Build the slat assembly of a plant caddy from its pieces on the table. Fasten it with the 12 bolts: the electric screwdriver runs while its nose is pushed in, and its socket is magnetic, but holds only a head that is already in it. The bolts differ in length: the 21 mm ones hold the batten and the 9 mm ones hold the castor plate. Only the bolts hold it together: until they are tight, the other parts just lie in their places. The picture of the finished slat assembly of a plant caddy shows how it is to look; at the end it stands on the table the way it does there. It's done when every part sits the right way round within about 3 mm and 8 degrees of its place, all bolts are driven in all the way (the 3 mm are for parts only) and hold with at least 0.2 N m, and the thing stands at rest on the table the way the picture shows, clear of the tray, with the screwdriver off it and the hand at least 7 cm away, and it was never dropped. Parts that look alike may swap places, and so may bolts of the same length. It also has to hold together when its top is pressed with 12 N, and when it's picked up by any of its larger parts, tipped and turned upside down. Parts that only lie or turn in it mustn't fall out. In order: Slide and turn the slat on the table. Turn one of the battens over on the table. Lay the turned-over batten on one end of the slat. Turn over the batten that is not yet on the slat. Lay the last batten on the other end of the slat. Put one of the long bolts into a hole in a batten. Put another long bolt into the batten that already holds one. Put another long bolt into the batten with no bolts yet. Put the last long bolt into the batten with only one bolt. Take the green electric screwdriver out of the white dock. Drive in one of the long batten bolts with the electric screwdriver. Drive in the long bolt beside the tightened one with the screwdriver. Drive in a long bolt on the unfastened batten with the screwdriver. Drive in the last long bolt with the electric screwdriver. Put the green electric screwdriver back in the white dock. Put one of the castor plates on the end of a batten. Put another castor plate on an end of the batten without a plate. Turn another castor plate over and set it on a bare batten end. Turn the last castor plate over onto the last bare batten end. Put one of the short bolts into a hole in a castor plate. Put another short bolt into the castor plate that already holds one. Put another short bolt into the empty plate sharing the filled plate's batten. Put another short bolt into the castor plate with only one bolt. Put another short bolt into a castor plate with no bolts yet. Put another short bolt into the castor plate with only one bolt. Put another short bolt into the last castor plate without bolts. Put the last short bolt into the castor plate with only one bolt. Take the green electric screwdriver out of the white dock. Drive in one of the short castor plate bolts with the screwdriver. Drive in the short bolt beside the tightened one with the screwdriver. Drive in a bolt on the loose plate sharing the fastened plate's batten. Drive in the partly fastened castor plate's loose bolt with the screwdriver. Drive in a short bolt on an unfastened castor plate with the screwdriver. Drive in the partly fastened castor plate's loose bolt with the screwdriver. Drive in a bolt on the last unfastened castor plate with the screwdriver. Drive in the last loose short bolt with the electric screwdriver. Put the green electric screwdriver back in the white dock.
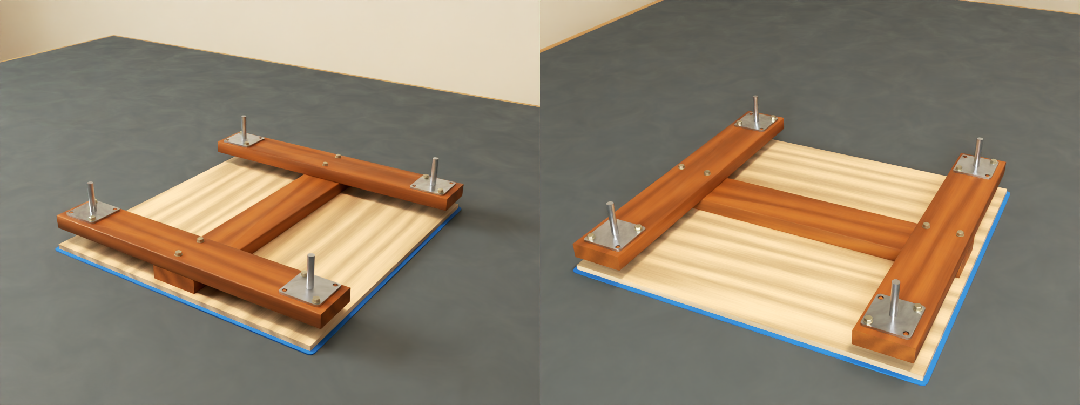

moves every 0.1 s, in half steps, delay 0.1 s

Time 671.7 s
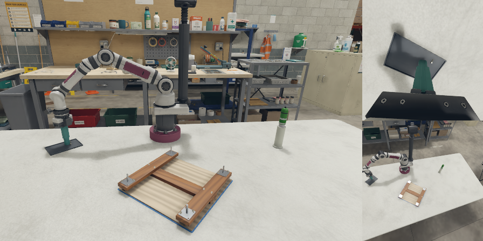C521 R361630492500600500538500593000

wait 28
R500498500
R498494500
R498490500
R500486500500502498500
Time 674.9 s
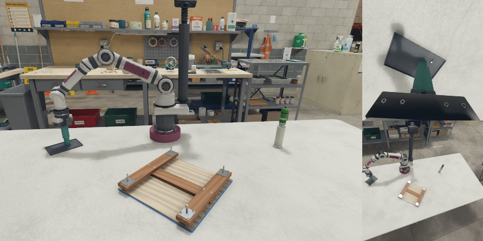C521 R361629492500600500538500593000

R502484500499508496500
R506480501497514495514
R513478501494520493510
R516478501494526489500
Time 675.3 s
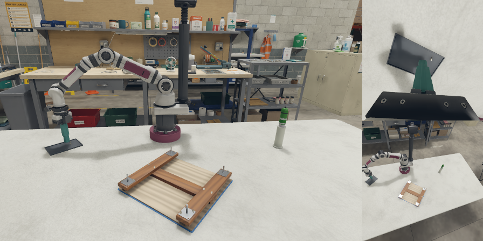C521 R361626492502600499543500590000

R516486499494528489500
R514496499494524489500
R510504500496516493500
R506512501499510494500
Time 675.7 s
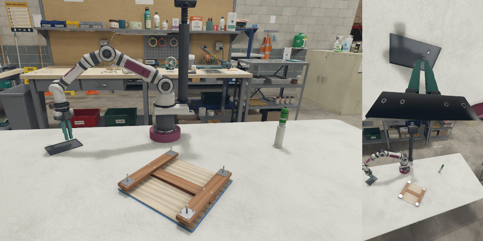C521 R364623492509599493559501580010

R504514499499506496500
R502514500
hold
hold
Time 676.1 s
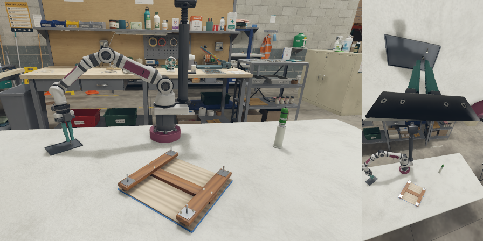C521 R365625492511599491563500577010

R500500500
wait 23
R498502502505496503500
R498502502511492506500
R496502503517488511500
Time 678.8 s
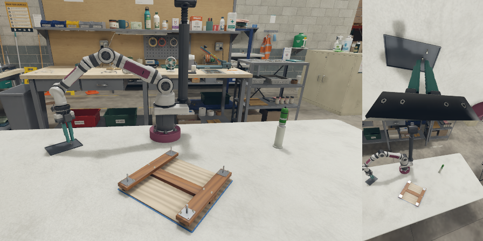C521 R365626493510599494562499579010

R493502504521484514500
R491502506526484515500
R491504506526484515500
R493504504523484512500
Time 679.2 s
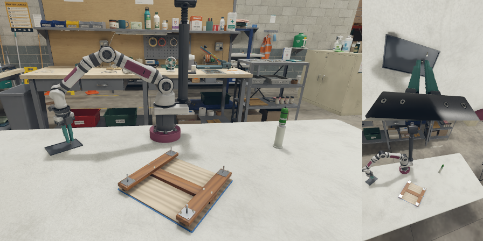C521 R364627494499599511553491584010

R494504501519486510500
R496508499
R500510498505498503500
R500510500
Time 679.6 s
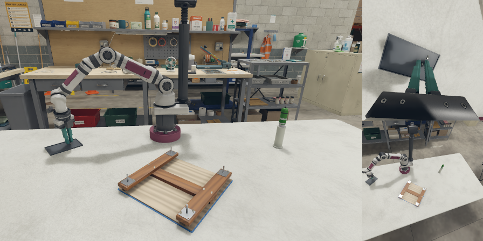C521 R363628494492597521547485587010

R500508502
hold
hold
R500500500500500500490
hold
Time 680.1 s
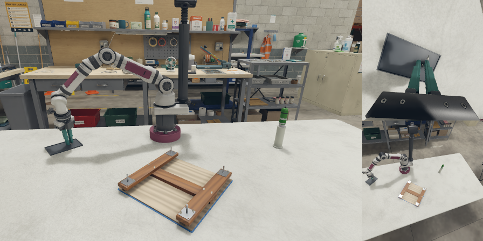C521 R363629494492597522547484587010

hold
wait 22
R500498500
R500494500
R502488498500500498500
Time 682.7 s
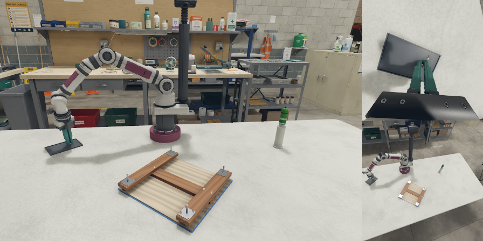C521 R363629494492597522547484587006

R507484494500502498500
R520482488499506496500
R536484478501510494500
R557488468502516491500
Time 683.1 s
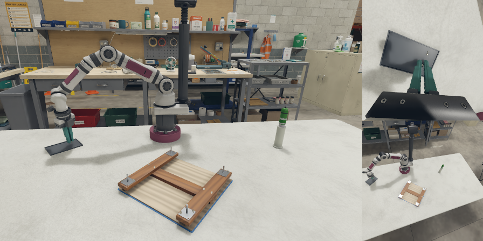C521 R366625492494597522549484585006

R575494460501520487500
R587494455503524485500
R593494456505528483500
R596496462507530482500
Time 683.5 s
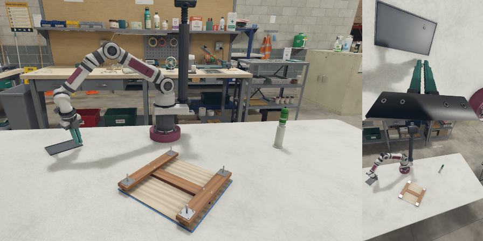C521 R382624483505597524561477576006

R599496465509530484500
R595496466511530483500
R589494465511532485500
R583492466514534487500
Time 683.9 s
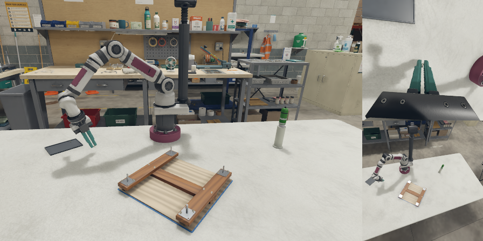C521 R405622474523593528574464557006

R575492466514534489500
R568496465514532489500
R564498464514532489500
R561496461514534491500
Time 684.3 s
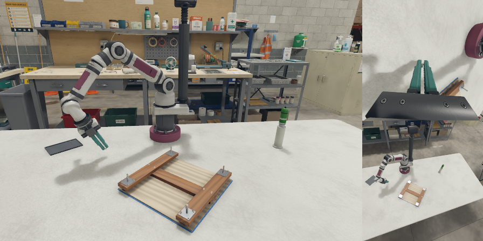C521 R419621468535588531582455536006

R559496459515534493500
R557496460517532492500
R555496460517532492500
R555496462517532492500
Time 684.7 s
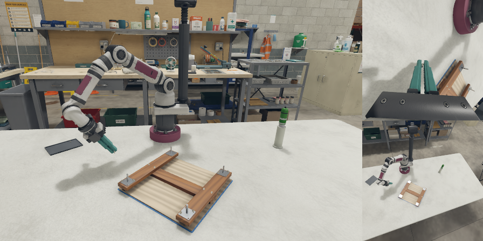C521 R431620459547582532585448510006

R554496464519530492500
R555494468521530492500
R558494474523528491500
R558494484525526491500
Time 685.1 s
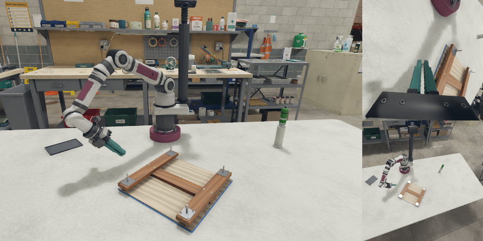C521 R443619452558575532581444483006

R556494492526524488500
R553494499526522488500
R552494503527522490500
R550492506529522490500
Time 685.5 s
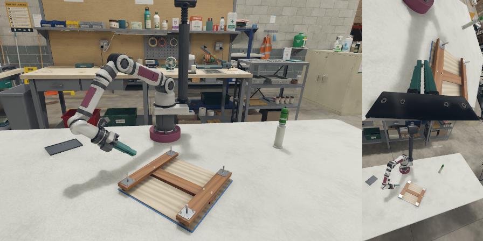C521 R455618451569564535572445459006

R551492508528520488500
R549492510528518488500
R545492511531516490500
R543492511531516490500
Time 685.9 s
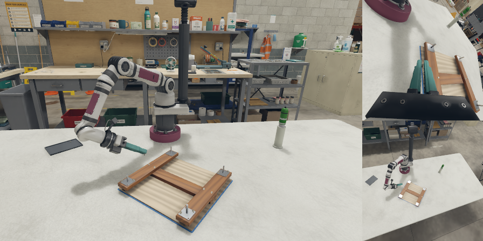C521 R466616453578550537561451437006

R540492514531516490500
R537492513531516490500
R535492513532514489500
R533492511532514489500
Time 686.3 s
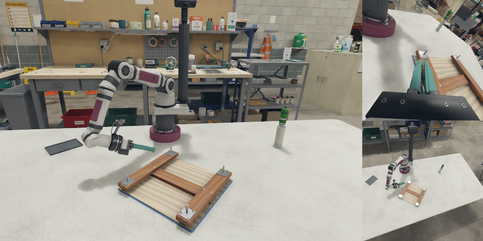C521 R475614455586535537549463421006

R531492512532514489500
R531492512532512489500
R531492512531512490500
R529494512529512492500
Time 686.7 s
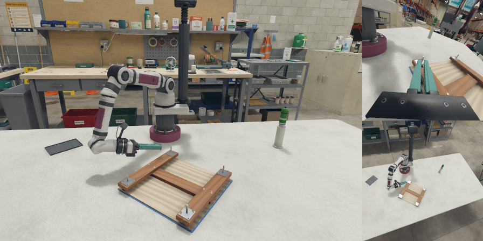C521 R482613458592519535539481410006

R525498511529510492500
R518504508523508491500
R511512506515506495500
R505518503510502498500
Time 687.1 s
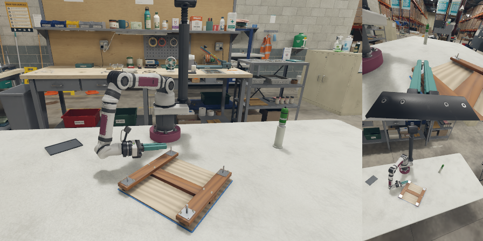C521 R487613460595506531531497405006

R502522502
R500520500
R498514500
hold
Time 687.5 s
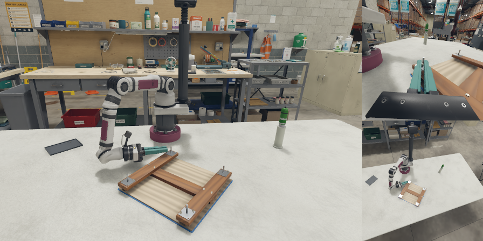C521 R487617460595505531531499405006

R500502500
hold
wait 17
R502504500
R502508500
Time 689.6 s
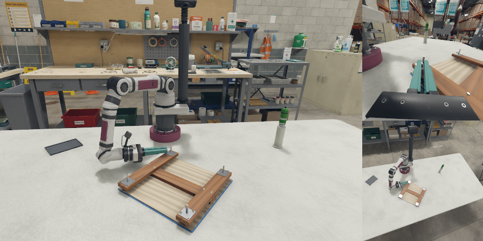C521 R487618460595505531531499405006

R500508500
R500506500
hold
hold
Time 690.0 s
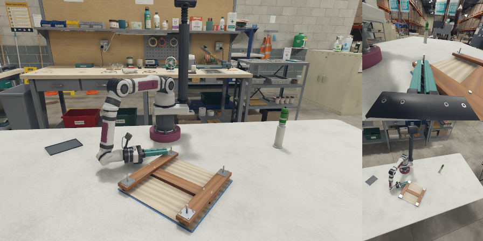C521 R487619460595505531531499405006

R500500500
hold
R500500500500500500514
R500500500500500500505
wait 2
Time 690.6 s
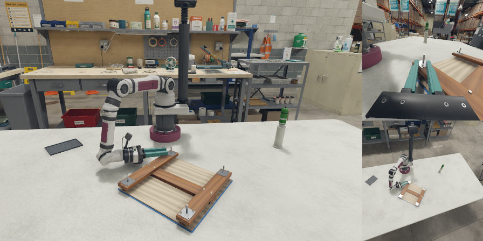C521 R487619460595505531531499405020

hold
hold
hold
hold
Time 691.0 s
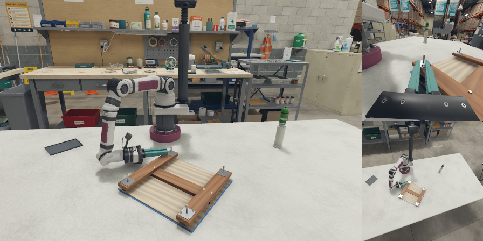C521 R487619460595505531531499405011

hold
hold
hold
hold
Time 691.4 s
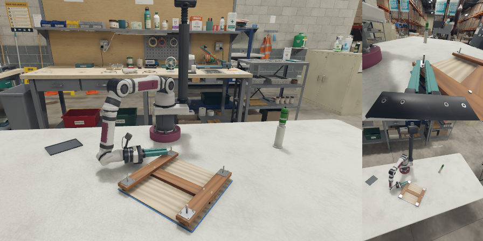C521 R487619460595505531531499405011

hold
hold
hold
hold
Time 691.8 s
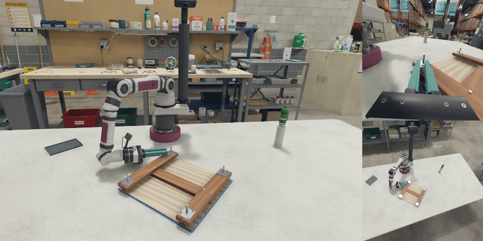C521 R487619460595505531531499405011

hold
hold
hold
hold
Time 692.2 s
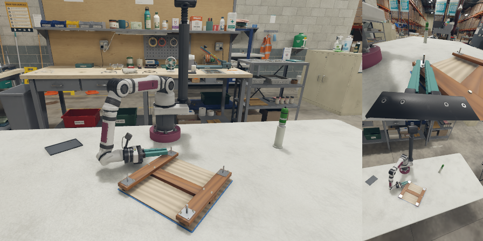C521 R487619460595505531531499405011

hold
hold
hold
hold
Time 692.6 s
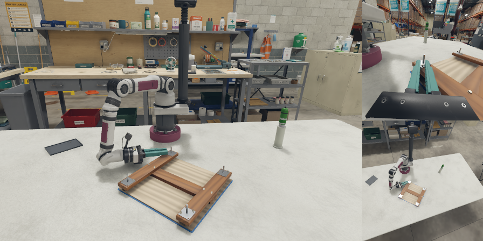C521 R487619460595505531531499405011

hold
hold
hold
hold
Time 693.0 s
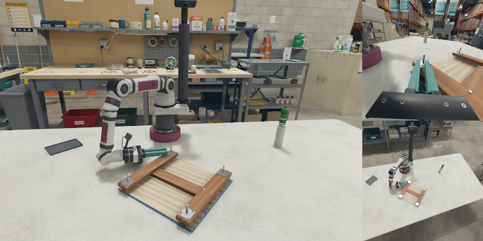C521 R487619460595505531531499405011

hold
hold
hold
hold
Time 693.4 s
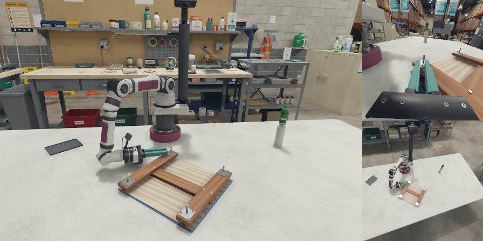C521 R487619460595505531531499405011

hold
hold
hold
hold
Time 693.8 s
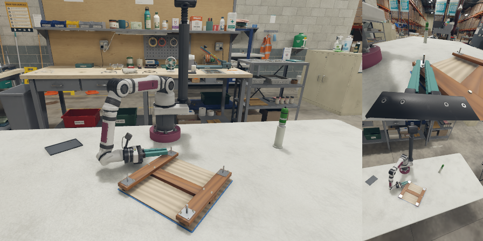C521 R487619460595505531531499405011

hold
hold
hold
hold
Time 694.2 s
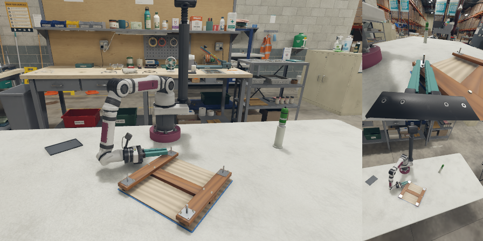C521 R487619460595505531531499405011

hold
hold
hold
hold
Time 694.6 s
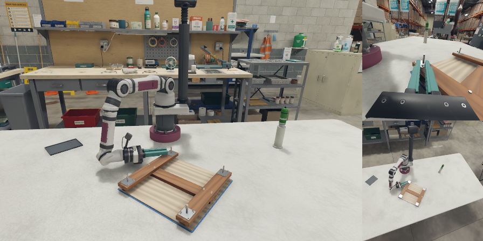C521 R487619460595505531531499405011

hold
hold
hold
hold
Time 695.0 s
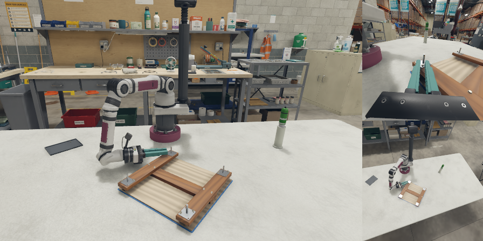C521 R487619460595505531531499405011

hold
hold
hold
hold
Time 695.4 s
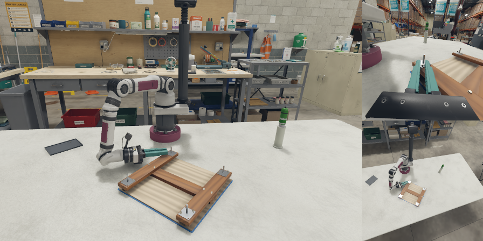C521 R487619460595505531531499405011

hold
hold
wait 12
R498498500
R496494499
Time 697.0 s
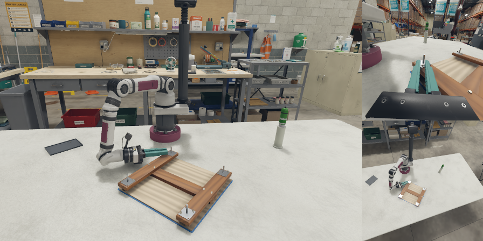C521 R487619460595505531531499405011

R493490497
R491490498498500502500
R485492495497498507500
R475494489497496513500
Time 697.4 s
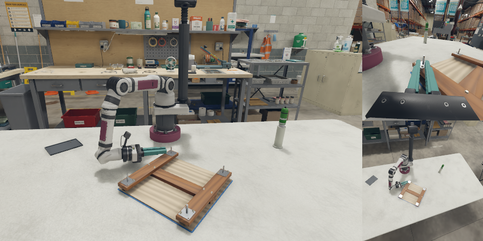C521 R486617460595506531531499405011

R464498483492494522500
R455504481491494526500
R448508478492494530500
R442508477491496535500
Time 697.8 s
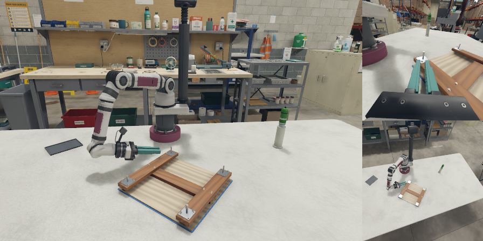C521 R478617457592522533534499406011

R436508479491498537500
R433508481493500536500
R430508486496504538500
R427506491498506537500
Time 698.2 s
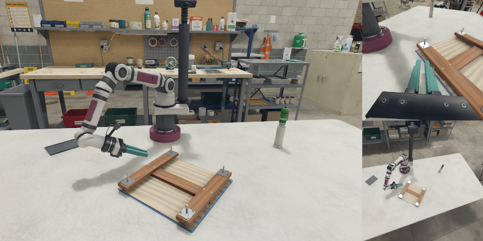C521 R465619452582546533535503407011

R426504497499508535500
R425502503499512535500
R423502512501514535500
R423502522505516534500
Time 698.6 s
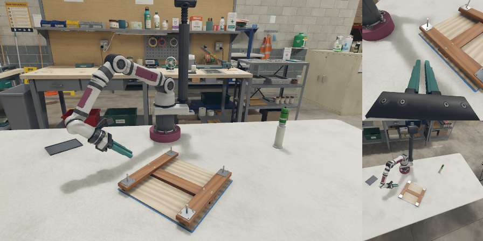C521 R448620451569567527527511404011

R428504536509518531500
R431504543510520531500
R435504548510522531500
R435504550510522529500
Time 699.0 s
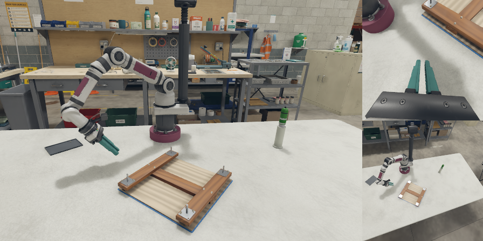C521 R432620458555581522510520402011

R433502551508522527500
R431500549508524527500
R428500548508524529500
R426502546506524529500
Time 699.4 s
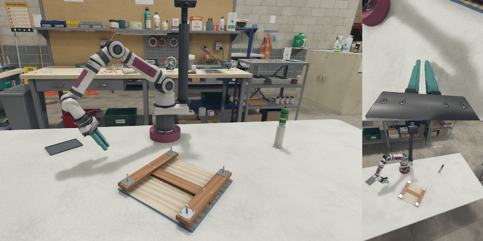C521 R415620470539590518484525405011

R421502543504524528500
R417500542502524528500
R414500540502524528500
R413500543502524528500
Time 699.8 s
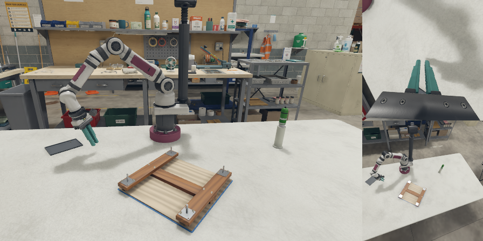C521 R400621478525596514465522409011

R409498544500526529500
R405498546500526529500
R406502548500524529500
R410508549499524527500
